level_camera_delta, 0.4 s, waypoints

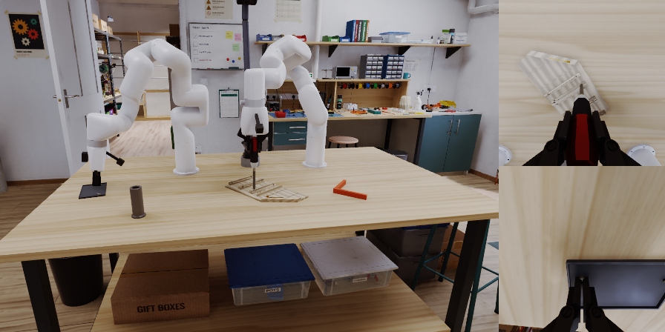R -650 455 1270, -13 99 -5, 36 0 -93, 3. L 19 283 1178, 0 100 -1, -98 0 -18, 28. Camera 1245, 0 30 96, 100 0 0

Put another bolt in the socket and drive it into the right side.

R500502497504500489499 L501500500500500500472
